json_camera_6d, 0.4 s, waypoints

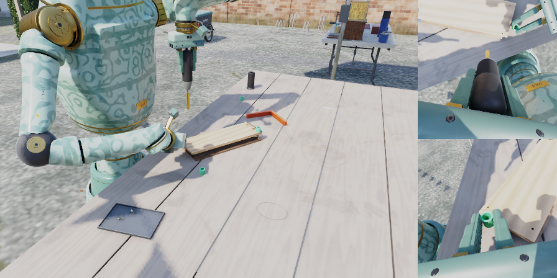R -105 0 1060, 24 0 97, 96 13 -24, 18. L -76 -248 1048, -1 87 48, -87 23 -43, 36. Base. Camera 577, 0 -88 -48
{"right": {"position": [-0.105, 0.000, 1.060], "rotation": [0.131, -0.991, -0.028, 0.961, 0.134, -0.240], "gripper": 0.018}, "left": {"position": [-0.076, -0.248, 1.048], "rotation": [0.485, 0.427, -0.764, -0.875, 0.229, -0.427], "gripper": 0.036}, "base": [0.000, 0.000, 0.000]}

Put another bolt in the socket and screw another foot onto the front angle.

{"right": {"position": [-0.103, -0.003, 1.066], "rotation": [0.124, -0.992, -0.029, 0.961, 0.128, -0.244], "gripper": 0.009}, "left": {"position": [-0.078, -0.239, 1.041], "rotation": [0.484, 0.424, -0.765, -0.875, 0.228, -0.427], "gripper": 0.026}, "base": [0.000, 0.000, 0.000]}
